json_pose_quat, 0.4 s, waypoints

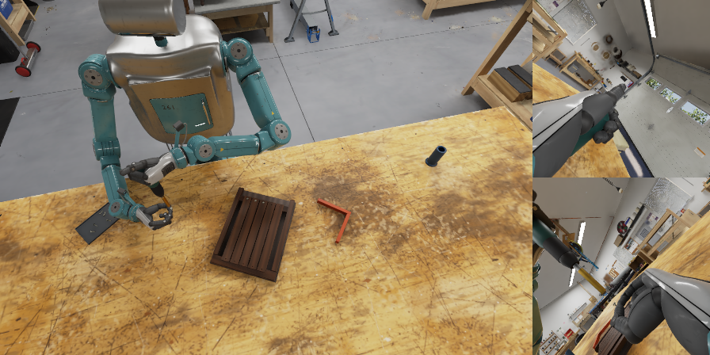R 509 -50 128, -20 97 13, 98 18 13, 0, tips 18 39 106, 19 51 108, 6 43 69. L 498 -116 375, -16 -98 10, -99 15 -7, 0, tips 65 -96 80, 22 -32 67, 5 -29 65. Base. Camera 965 223 961, -54 6 -84, 14 99 -3
{"right": {"position": [0.509, -0.050, 0.128], "rotation": [0.549, -0.383, -0.537, -0.514], "gripper": 0.000, "thumb": [0.018, 0.039, 0.106], "index": [0.019, 0.051, 0.108], "middle": [0.006, 0.043, 0.069]}, "left": {"position": [0.498, -0.116, 0.375], "rotation": [0.548, 0.418, -0.526, 0.498], "gripper": 0.000, "thumb": [0.065, -0.096, 0.080], "index": [0.022, -0.032, 0.067], "middle": [0.005, -0.029, 0.065]}, "base": [0.000, 0.000, 0.000]}

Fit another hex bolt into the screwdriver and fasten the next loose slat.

{"right": {"position": [0.510, -0.039, 0.141], "rotation": [0.562, -0.410, -0.484, -0.531], "thumb": [0.018, 0.040, 0.106], "index": [0.019, 0.051, 0.107]}, "left": {"position": [0.498, -0.118, 0.373], "rotation": [0.546, 0.419, -0.528, 0.497], "index": [0.022, -0.036, 0.062], "middle": [0.005, -0.034, 0.058]}}
